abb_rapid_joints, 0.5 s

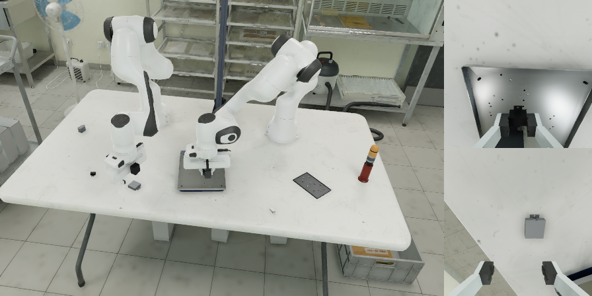R joints 2 24 5 126 -4 30 -57, 611 -293 91, 0 0 -100, -92 40 0, 61. L joints -9 39 45 121 -44 39 -102, 509 19 74, -1 1 -100, 21 -98 -1, 21. Camera 1649 195 1075, -80 -8 -60, -13 99 4
T_ROB_R: MoveAbsJ [2.2,24.0,4.5,126.1,-4.0,30.1,-56.6], vmax, fine, tool0;
T_ROB_R: g_MoveTo 61.0;
T_ROB_L: MoveAbsJ [-8.8,38.6,44.9,120.8,-44.2,39.0,-101.5], vmax, fine, tool0;
T_ROB_L: g_MoveTo 20.5;

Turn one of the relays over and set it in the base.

T_ROB_L: MoveAbsJ [-7.6,39.6,44.8,119.2,-44.7,39.5,-102.6], vmax, fine, tool0;
T_ROB_L: g_MoveTo 0.0;
